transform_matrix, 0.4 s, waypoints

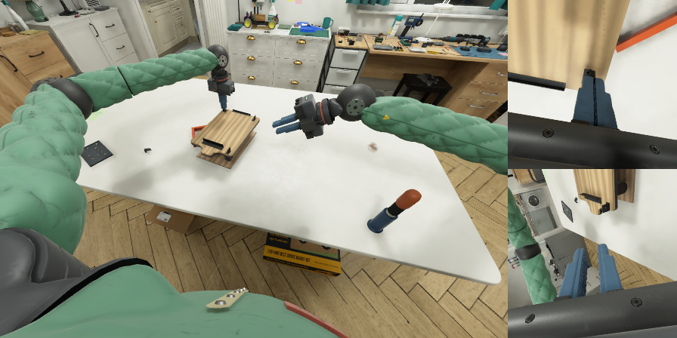R 604 59 243, 0 86 -50, -1 -50 -86, 15. L 879 352 115, 0 0 -100, 20 98 1, 1. Camera 139 20 589, 63 16 -76, 24 -97 0
right matrix: 1.000 -0.010 0.002 0.604 -0.006 -0.504 0.864 0.059 -0.008 -0.864 -0.504 0.243; gripper: 0.015
left matrix: -0.980 0.198 0.005 0.879 0.198 0.980 0.005 0.352 -0.004 0.006 -1.000 0.115; gripper: 0.001

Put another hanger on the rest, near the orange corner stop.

right matrix: 1.000 -0.010 0.001 0.605 -0.006 -0.504 0.864 0.059 -0.008 -0.864 -0.504 0.243
left matrix: -0.980 0.197 0.006 0.879 0.197 0.980 0.004 0.353 -0.005 0.006 -1.000 0.114; gripper: 0.000
